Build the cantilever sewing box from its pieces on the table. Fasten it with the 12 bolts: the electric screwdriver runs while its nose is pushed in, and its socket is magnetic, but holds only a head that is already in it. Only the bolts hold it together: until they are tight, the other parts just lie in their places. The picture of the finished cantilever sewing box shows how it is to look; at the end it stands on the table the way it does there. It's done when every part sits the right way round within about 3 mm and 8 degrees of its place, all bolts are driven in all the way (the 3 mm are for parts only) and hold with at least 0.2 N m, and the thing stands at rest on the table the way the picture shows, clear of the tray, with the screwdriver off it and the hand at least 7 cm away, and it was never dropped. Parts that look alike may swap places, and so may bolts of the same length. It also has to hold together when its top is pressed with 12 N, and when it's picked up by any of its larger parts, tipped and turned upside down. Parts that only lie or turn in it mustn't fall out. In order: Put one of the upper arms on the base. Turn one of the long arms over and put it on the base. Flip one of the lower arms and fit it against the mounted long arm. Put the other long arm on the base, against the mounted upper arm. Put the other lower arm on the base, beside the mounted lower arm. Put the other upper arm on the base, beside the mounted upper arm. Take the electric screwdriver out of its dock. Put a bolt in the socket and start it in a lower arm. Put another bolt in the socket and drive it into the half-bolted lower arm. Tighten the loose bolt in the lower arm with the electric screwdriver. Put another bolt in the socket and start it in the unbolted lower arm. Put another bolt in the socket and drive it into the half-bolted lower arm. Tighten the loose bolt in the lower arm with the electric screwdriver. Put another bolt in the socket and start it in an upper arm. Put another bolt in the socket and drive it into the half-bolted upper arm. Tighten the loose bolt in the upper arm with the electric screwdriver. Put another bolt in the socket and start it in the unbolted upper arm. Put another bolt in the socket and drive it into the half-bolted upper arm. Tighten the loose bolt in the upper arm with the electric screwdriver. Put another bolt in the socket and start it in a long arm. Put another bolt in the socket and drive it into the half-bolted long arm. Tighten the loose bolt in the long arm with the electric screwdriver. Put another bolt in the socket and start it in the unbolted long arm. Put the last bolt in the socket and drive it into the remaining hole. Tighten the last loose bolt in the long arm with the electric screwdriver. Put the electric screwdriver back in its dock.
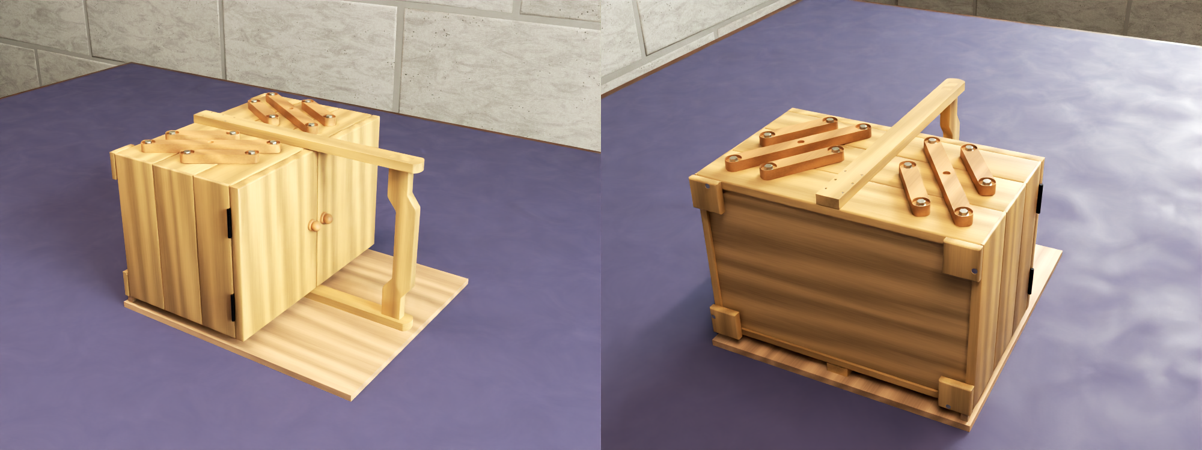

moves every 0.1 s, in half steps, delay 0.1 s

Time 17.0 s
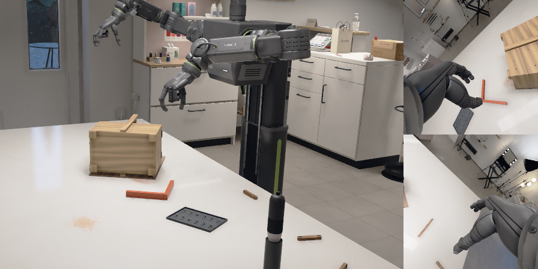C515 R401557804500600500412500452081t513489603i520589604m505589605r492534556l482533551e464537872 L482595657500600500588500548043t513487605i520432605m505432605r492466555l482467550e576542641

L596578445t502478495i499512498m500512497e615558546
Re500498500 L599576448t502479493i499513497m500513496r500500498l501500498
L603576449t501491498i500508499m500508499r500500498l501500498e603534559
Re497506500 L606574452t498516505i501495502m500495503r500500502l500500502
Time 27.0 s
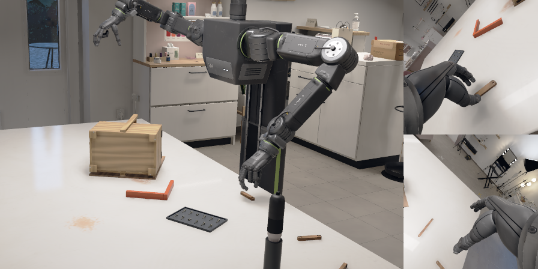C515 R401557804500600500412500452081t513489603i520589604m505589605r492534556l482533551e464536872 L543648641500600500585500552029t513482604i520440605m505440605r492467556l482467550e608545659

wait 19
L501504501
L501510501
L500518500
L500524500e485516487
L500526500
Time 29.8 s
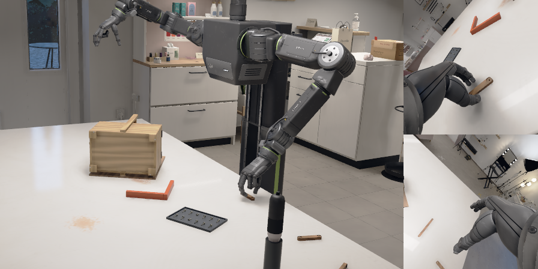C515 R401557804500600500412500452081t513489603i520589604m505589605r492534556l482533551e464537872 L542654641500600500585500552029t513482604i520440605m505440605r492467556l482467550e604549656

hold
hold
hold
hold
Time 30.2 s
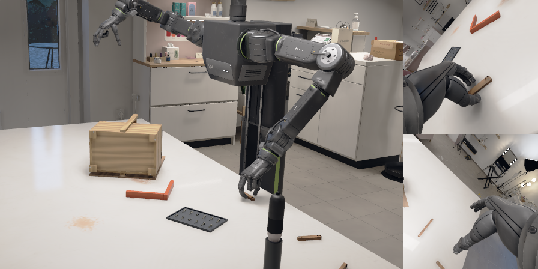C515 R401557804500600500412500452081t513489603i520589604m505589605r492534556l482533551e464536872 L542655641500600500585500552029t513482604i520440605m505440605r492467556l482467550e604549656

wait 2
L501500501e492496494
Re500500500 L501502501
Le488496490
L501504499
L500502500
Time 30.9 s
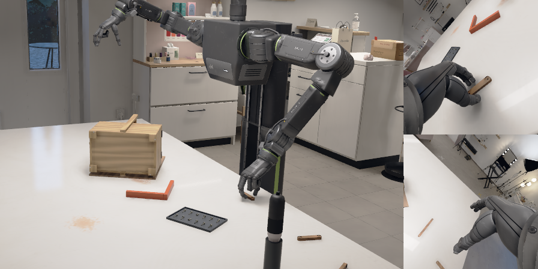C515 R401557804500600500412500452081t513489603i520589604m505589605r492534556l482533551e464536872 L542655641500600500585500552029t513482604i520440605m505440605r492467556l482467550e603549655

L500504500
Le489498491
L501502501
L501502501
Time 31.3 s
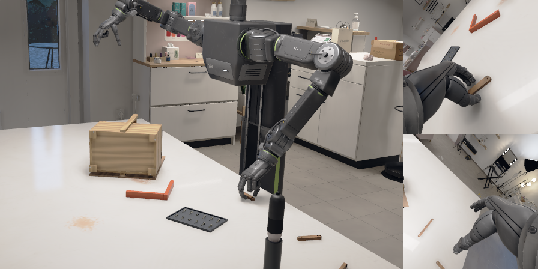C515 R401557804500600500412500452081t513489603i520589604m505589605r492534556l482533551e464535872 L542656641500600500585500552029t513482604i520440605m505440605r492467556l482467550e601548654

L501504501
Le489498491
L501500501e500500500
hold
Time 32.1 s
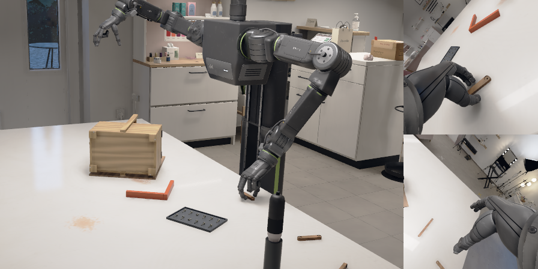C515 R401557804500600500412500452081t513489603i520589604m505589605r492534556l482533551e464536872 L542656641500600500585500552028t512481604i520440605m505440605r492467556l482467550e601548653

Lt500499500i500502500m500501500
Lt500495500i500505500m500505500
hold
Lt500495500i500506500m500505500
Lt500496500i500506500m500505500
Lt500496500i500506500m500505500
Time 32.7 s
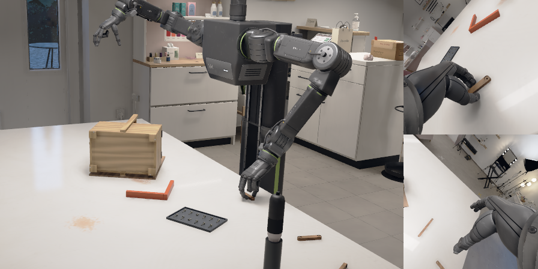C515 R401557804500600500412500452081t513489603i520589604m505589605r492534556l482533551e464536872 L542656641500600500585500552017t513476605i520446606m505446605r492467556l482467550e601548653

Lt500496500i500506500m500505500
Lt500496500i500507499m500505500
L503500500t500495500i500507499m500505500
Lt500499499i500504499m500501499
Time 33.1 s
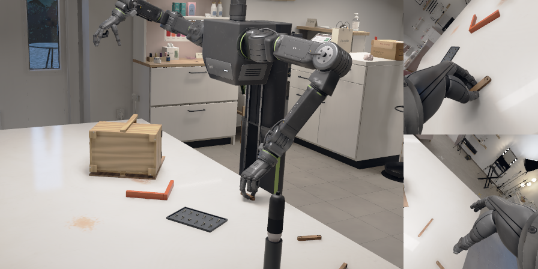C515 R401557804500600500412500452081t513489603i520589604m505589605r492534556l482533551e464536872 L542656641500600500585500552009t513473605i520451606m505451606r492467556l482467550e601548654

Lt500494498i499503499m500502498r500500499
Lt501489496i498505498m500504497r500500498l500500498
Lt502486496i498505498m500505498r500500497
hold
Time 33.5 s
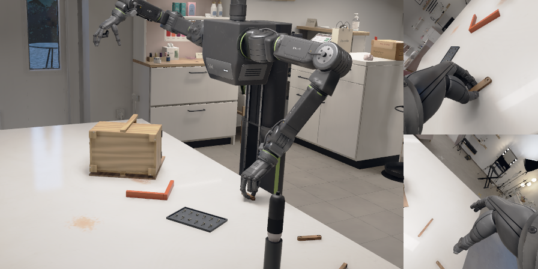C515 R401557804500600500412500452081t513489603i520589604m505589605r492534556l482533551e464536872 L542656641500600500585500552008t512473604i520452606m506451605r492467554l482467548e601548654

Li499506498r500500498l501500498
Lm499506498r500500498
Lt501489496r500500498l500500498
Lr500500498l500500498
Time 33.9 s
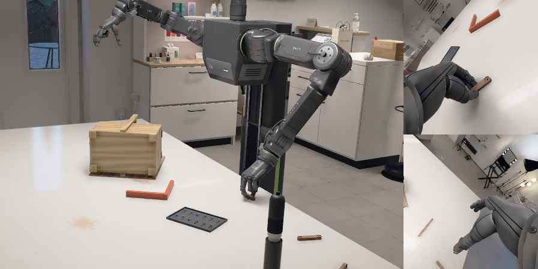C515 R401557804500600500412500452081t513489603i520589604m505589605r492534556l482533551e464536872 L543656641500600500585500552008t513472604i520452606m505451605r492467551l483467546e601548654

Lr500500498
Lr500500498l500499498
Lr500499498
hold
Ll500499499
Lr500499499
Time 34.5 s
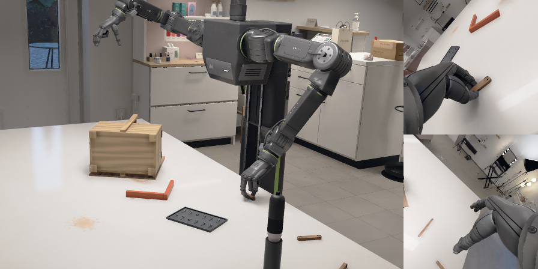C515 R401557804500600500412500452081t513489603i520589604m505589605r492534556l482533551e464536872 L542656641500600500585500552008t512472604i520452606m505452605r492465548l482465543e601548654

hold
Ll500499500
Lr499499499
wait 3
L501494501
L501486501
L499472501m500506497e510480507
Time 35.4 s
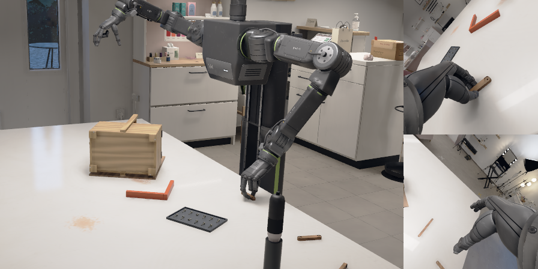C515 R401557804500600500412500452081t513489603i520589604m505589605r492534556l482533551e464536872 L542655641500600500585500552008t512472604i520452606m505452605r491464547l482465543e602548654

Re500498500 L497458503500502500500
L486444508500506500500
L471438513500510500500
L447432523500516500500
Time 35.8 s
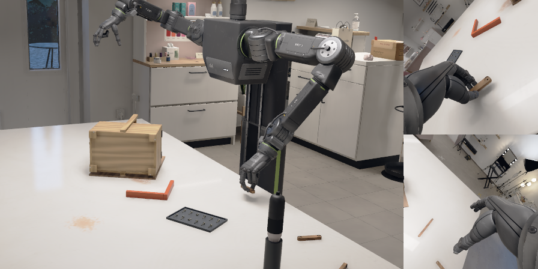C515 R402557804500600500412500452081t513489603i520589604m505589605r492534556l482533551e464535873 L541648642500600500587500550008t512473604i520452606m506452605r491464547l482465543e604543656

L427430531500522500500t502488497r500499500
L410428539500528500500
L401430541500532500500
L396430544501534501500
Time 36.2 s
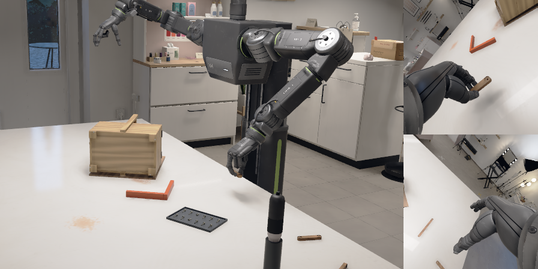C515 R401557804500600500412500452081t513489603i520589604m505589605r492534556l482533551e464535872 L527636647501600499593500538008t513473604i520452606m506452605r491464547l482465543e600537653

L396430544501534501500t501488496
L396428544500534503500
L396428544500534503500
L396428544501534501500
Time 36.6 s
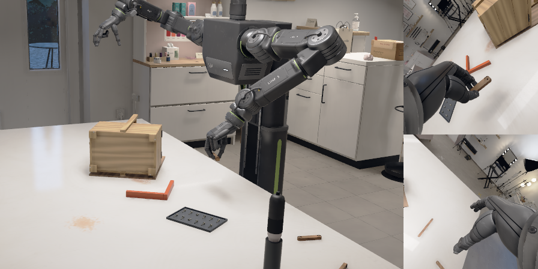C515 R401557804500600500412500452081t513489603i520589604m505589605r492534556l482533551e464535872 L510625653500600499598500519008t513472604i520452606m506452605r491464547l482465543e593538649

L396430544501534501500
L396432544501534501500
L394436542501534501500
L393444544501534501500
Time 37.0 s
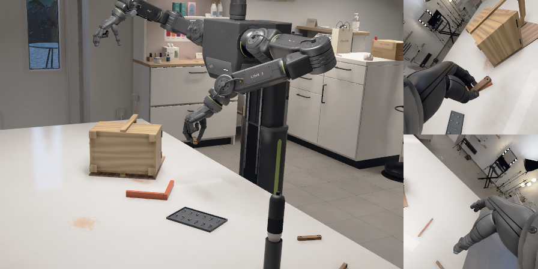C515 R401557804500600500412500452081t513489603i520589604m505589605r492534556l482533551e464535873 L492614660500600500600500501008t513472604i520452606m506452605r491464547l482465543e585547644

L391454545500532500500
L386468548499532501500
L381480549499532501500
L378490552500534503500
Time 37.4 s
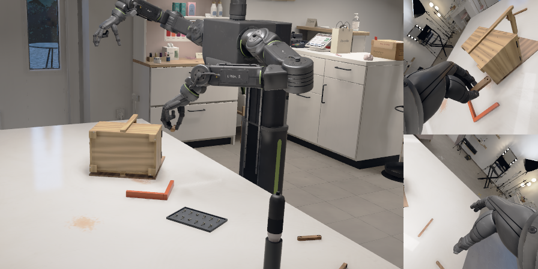C515 R401557804500600500412500452081t513489603i520589604m505589605r492534556l482533551e464535873 L474608667500600500598500482007t513472604i520452606m506452605r491464547l482465543e568563641

L378496552501534501500
L380498553499534501500
L380498553499532501500
L380498550499532501500t500488496e362522532
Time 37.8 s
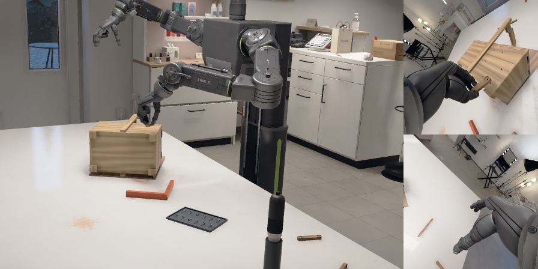C515 R401557804500600500412500452081t513489603i520589604m505589605r492534556l482533551e465535873 L453608676500600500593500463007t513472604i520452606m506452605r491464547l482465543e545573644

Re499502499 L380500550499532501500
L383500548500530503500
L388504545500528503500
L407508538500524503500
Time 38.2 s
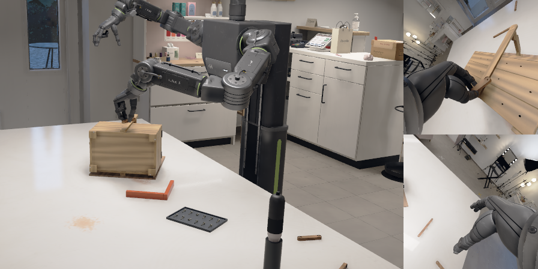C515 R401557804500600500412500452081t513489603i520589604m505589605r492534556l482533551e465535873 L434608684501600500585500447007t513472604i520452606m506452605r491464547l482465543e523574651

L428512529499520501500
L454514519
L477516508499506501500
hold
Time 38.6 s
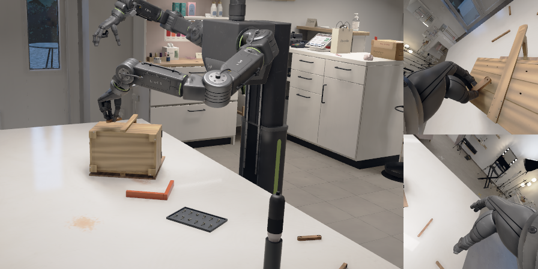C515 R401557804501600500412501452081t513489603i520589604m505589605r492534556l482533551e465535873 L424610688501600500580499440007t513472604i520452606m506452605r491464547l482465543e513575657

L499506499
hold
hold
hold
Lt501488496
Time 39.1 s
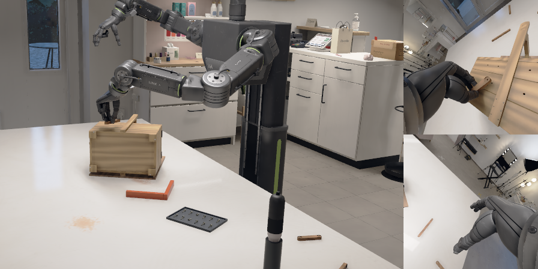C515 R401557804501600500412501452081t513489603i520589604m505589605r492534556l482533551e465535873 L423611688500600500580500440007t513472604i520452606m506452605r491464547l482465543e513575657

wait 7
Li499505498
hold
hold
hold
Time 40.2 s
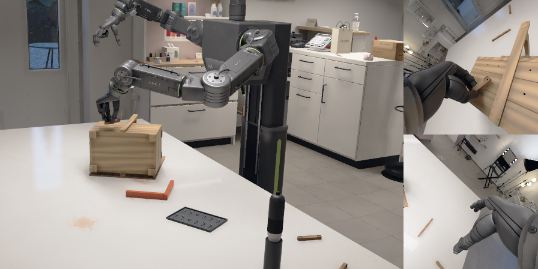C515 R401557804501600500412500452081t513489603i520589604m505589605r492534556l482533551e465535873 L423611688500600500580500440007t513472604i520452606m506452605r491464547l482465543e513575657

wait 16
L504500499
hold
L504504499
L503504497
L504506496
L506508497
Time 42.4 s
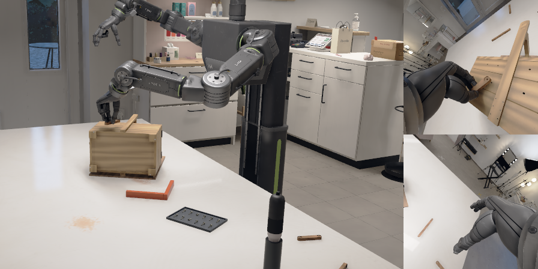C515 R401557804501600500412500452081t513489603i520589604m505589605r492534556l482533551e465535873 L423612688500600500580500440007t513472604i520452605m506452605r491464547l482465543e513575657

L506512497
L504514499
L503514500
L503512500
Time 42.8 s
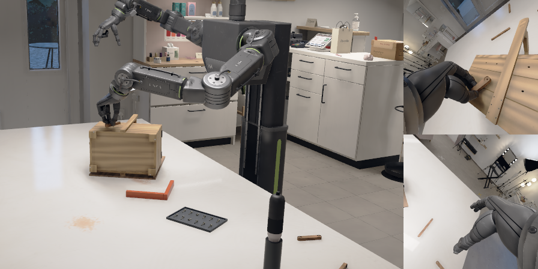C515 R401557804501600500412500452081t513489603i520589604m505589605r492534556l482533551e465535873 L424614688500600500580500440007t513472604i520452605m506452605r491464547l482465543e513576657

hold
hold
hold
Lm499506497
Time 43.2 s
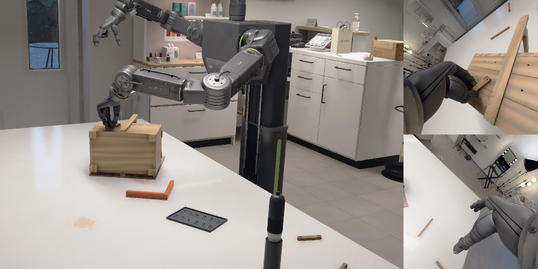C515 R401557804501600500412501452081t513489603i520589604m505589605r492534556l482533551e465535873 L424615688500600500580500440007t513472604i520452605m506452605r491464547l482465543e513577657

hold
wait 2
L503500500
L503502500
hold
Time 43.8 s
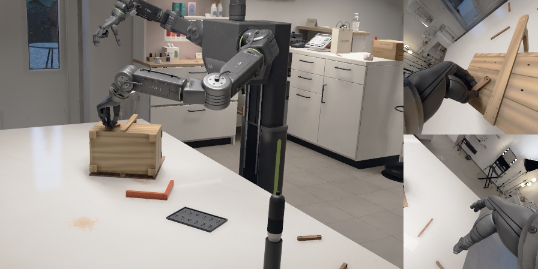C515 R401557804501600500412500452081t513489603i520589604m505589605r492534556l482533551e465535873 L424615688500600500580500440007t513472604i520452606m505452605r491464547l482465543e513577657

L504502499
L503502497
L503502497
L501502499
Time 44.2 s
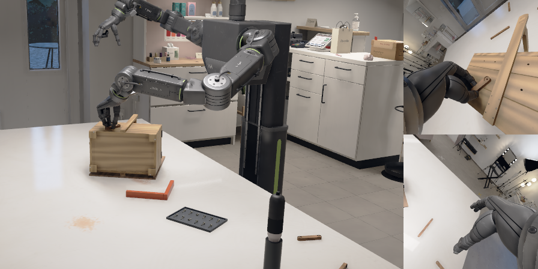C515 R401557804501600500412501452081t513489603i520589604m505589605r492534556l482533551e465535873 L424616688500600500580500440007t513472604i520452606m505452605r491464547l482465543e514577657

hold
L503502500
hold
L503498500i500505499m500505498
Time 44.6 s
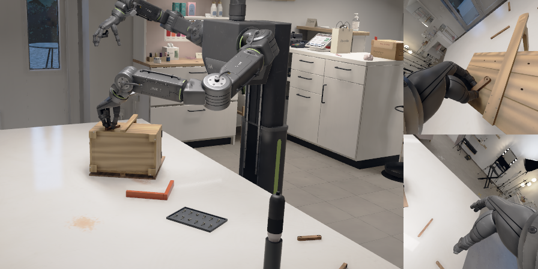C515 R401557804501600500412500452081t513489603i520589604m505589605r492534556l482533551e465535873 L424616688500600500580500440007t513472604i520452605m505452605r491464547l482465543e513577658

hold
hold
hold
hold
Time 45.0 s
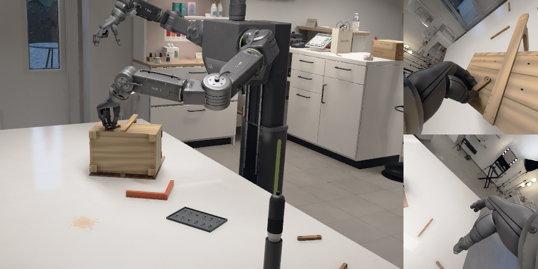C515 R401557804501600500412501452081t513489603i520589604m505589605r492534556l482533551e465535873 L424616688500600500580500440007t513472604i521452606m505452605r491464547l482465543e513577658

hold
Lt501492498i499503499m500504498
Lt500498500i500501500m500501500
Lt500501500i500499500m500499500
Lt500501500i500499500
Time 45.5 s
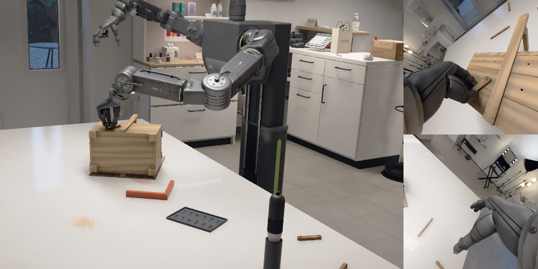C515 R401557804501600500412500452081t513489603i520589604m505589605r492534556l482533551e465535873 L424616688500600500580500440009t513473605i521451606m505451605r491464547l482465543e513577658

Lt500501500i500498500m500498500
Lt500502500i500497500m500497500
Lt500503500i500496500
Lt500501500
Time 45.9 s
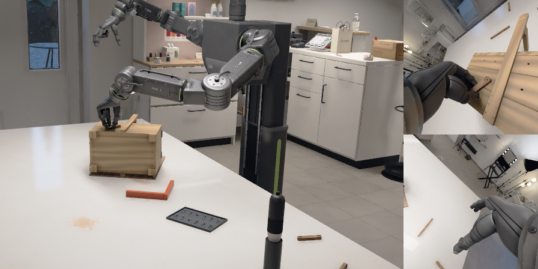C515 R401557804501600500412500452081t513489603i520589604m505589605r492534556l482533551e465535873 L424616688500600500580500440014t512475605i521449606m505449605r491464547l482465543e513577658

Lt500499500
Li500498500
hold
Li500500499
Li500501500
Li500499500m500499500r500501501l500501501
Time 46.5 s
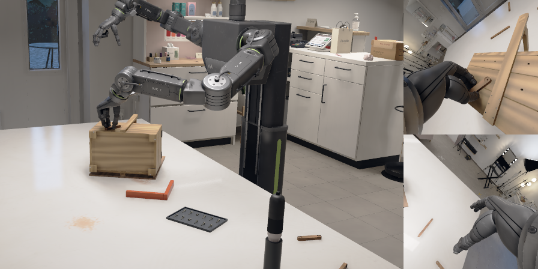C515 R401557804501600500412500452081t513489603i520589604m505589605r492534556l482533551e465535873 L424616688500600500580500440016t512475605i521446606m505447605r491465548l482466544e513577658

Li500499501
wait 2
Li500500499
L503496500
L503490500r500500501l500500501
L503482500l500500502
L499472493r500502503l500500503
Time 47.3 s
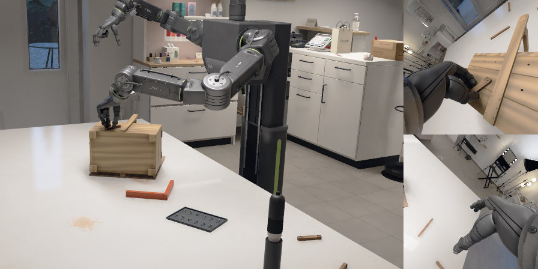C515 R401557804501600500412501452081t513489603i520589604m505589605r492534556l482533551e465535873 L424615688500600500580500440016t512475605i521446605m505447605r491465549l482466545e513577657

L488462478i499500500r500503503
L475458465501500499500r500502503
L470460460r500500502l500500501
L471466461r500500502l500500501
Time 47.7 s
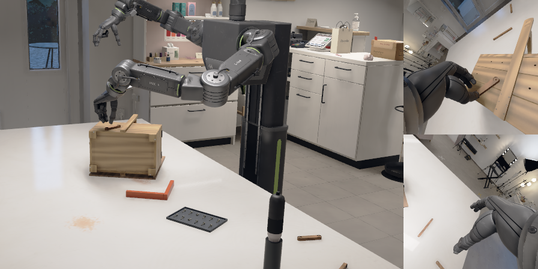C515 R401557804500600500412500452081t513489603i520589604m505589605r492534556l482533551e465535873 L420609683501600500580500440016t512475605i520446605m505447605r491467553l481466547e510573658

L484478474l500500501
L495488486r500499502l501501502
Lr500499502
Lr500499501
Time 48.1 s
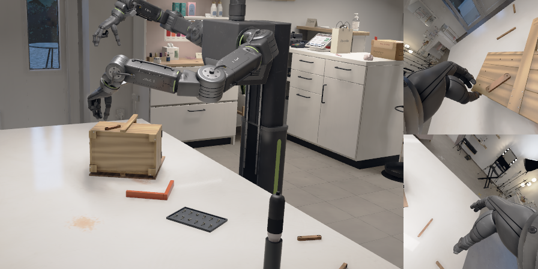C515 R401557804501600500412501452081t513489603i520589604m505589605r492534556l482533551e465535873 L418606680501600500580500440016t512475605i520446605m505447605r492467555l482467549e508571659

hold
hold
hold
hold
L503498500
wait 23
B500498500
B500491500
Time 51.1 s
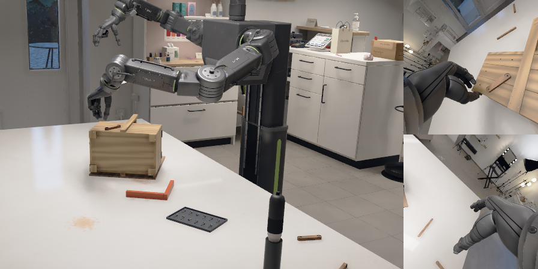C515 R401557804501600500412501452081t513489603i520589604m505589605r492534556l482533551e465535873 L418606680501600500580500440016t512475605i520446605m505447605r492466555l482467550e508571659

B500479500
B501466500
B501456500
B501449500
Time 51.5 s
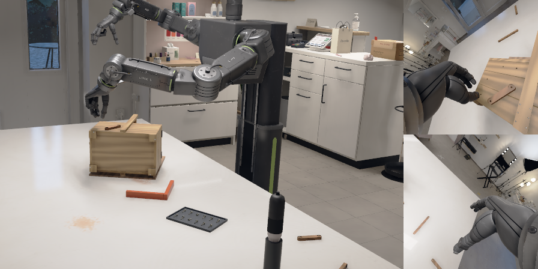C515 R395557815500600500412501452081t513489603i520589604m505589605r492534556l482533551e458535884 L411606691501600501580500440016t512475605i520446605m505447605r492466555l482467550e501571670

B500445500
B500444500
B501447500
B501453500
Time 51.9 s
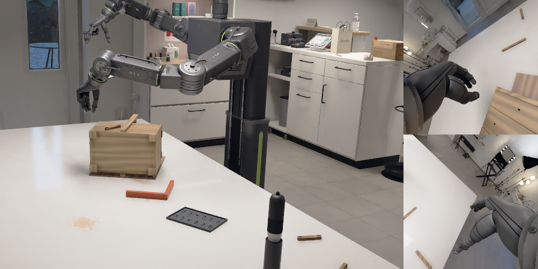C515 R383557837501600500412500452081t513489603i520589604m505589605r492534556l482533551e446535905 L400606713501600500580499440016t512475605i520446605m505447605r492466555l482467550e490571691

B500461500
B500471500
B500484500
hold
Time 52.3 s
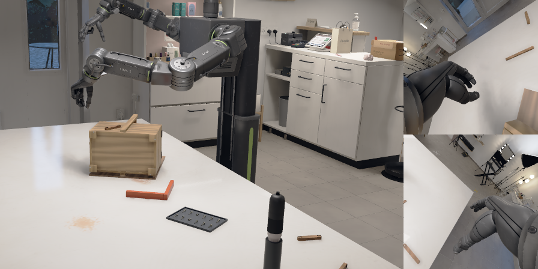C515 R376558848501600500412500452081t513489603i520589604m505589605r492534556l482533551e440535916 L393606724501600500580499440016t512475605i520446605m505447605r492466555l482467550e484571702

hold
hold
hold
hold
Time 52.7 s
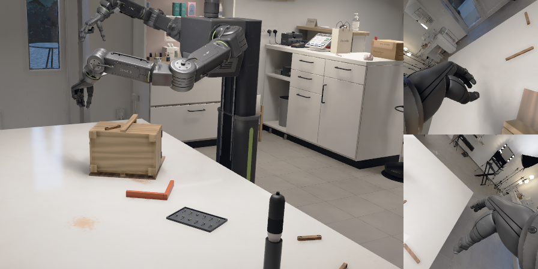C515 R377557847500600500412501452081t513489603i520589604m505589605r492534556l482533551e440535916 L394606723501600501580500440016t512475605i520446605m505447605r492466555l482467550e484571702

hold
hold
hold
hold
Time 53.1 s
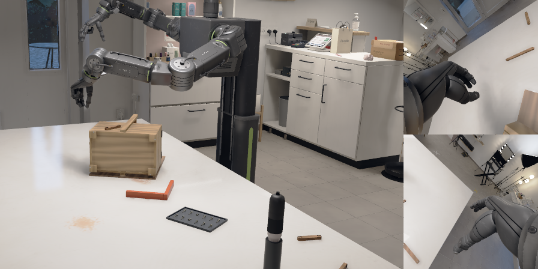C515 R377557847501600500412500452081t513489603i520589604m505589605r492534556l482533551e440535916 L393606724501600500580500440016t512475605i520446605m505447605r492466555l482467550e484571702

hold
hold
hold
hold
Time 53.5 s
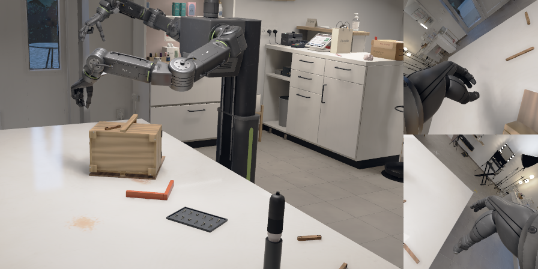C515 R377557847501600500412500452081t513489603i520589604m505589605r492534556l482533551e440535916 L393606724501600500580500440016t512475605i520446605m505447605r492466555l482467550e484571702

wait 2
Lm500499500
R501506499 L503504506
R497514494500498500500e494504497 L501510516500502500500t500501500
R489532488500496500500e492500494 L499522534500506500500
R479550481500492500500 L499532554500510500500
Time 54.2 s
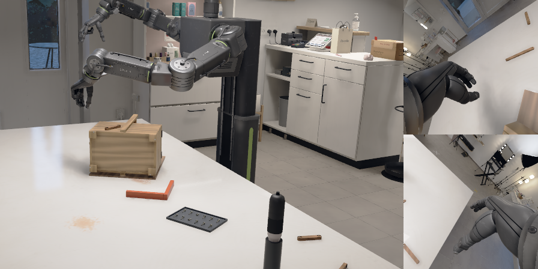C515 R376559847501600500413501451081t513489603i520589604m505589605r492534556l482533551e440535916 L393607725501600500579500439017t512475605i520446605m505446605r492466555l482467550e483572703

R468572472500488500500 L497546575500514500500t500502500i500498500m500498500
R460588466499486501500 L495558590500516500500t500501500i500499500m500499500
R456596462500486503500 L494566599500518503500t500502500i500498500m500498500
R456600459500484503500 L496568603500518503500t500501500i500499500m500499500
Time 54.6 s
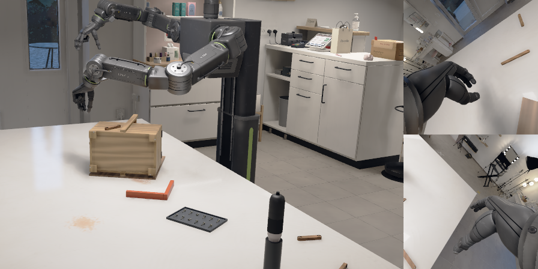C515 R370570843501600500416501446081t513489603i520589604m505589605r492534556l482533551e436530912 L392615737501600500574499433019t512477605i520445605m505445605r492466555l482467550e480577709

R459596459499486501500 L496566606500518503500t500502500i500498500m500498500
R463588461499486501500 L494566607501518501500t501500500i500499500m500499500e470524561
R471570469497490503500 L491566607501518501500t500503500i500497500m500497500
R479552478497492503500 L493564606500518500500t500501500i500499500m500499500
